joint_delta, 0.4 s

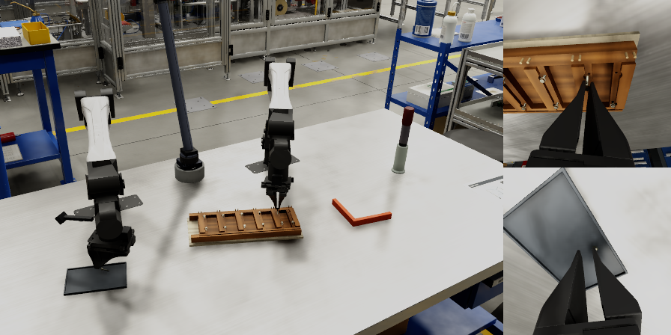R joints -15 14 109 56 90 -66, 345 -417 32, 1 -1 -100, -77 63 -1, 14. L joints 32 17 100 48 90 -7, 369 111 53, 22 -14 -97, 62 78 3, 6. Camera 1417 -640 873, -75 47 -48, 52 85 2

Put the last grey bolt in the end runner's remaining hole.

R529463532505499358501 L495502497507497497497
